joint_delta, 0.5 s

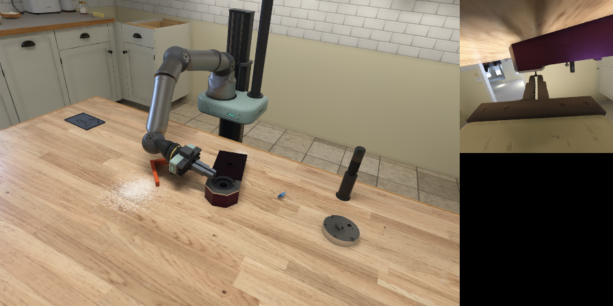R joints 4 71 26 63 66 65 59, 693 322 77, -1 99 -17, -99 1 11, 5. Torso joints 430. Base. Camera 1335 671 617, -77 -35 -53, -46 89 8

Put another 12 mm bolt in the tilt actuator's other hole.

R500505500499500500497495
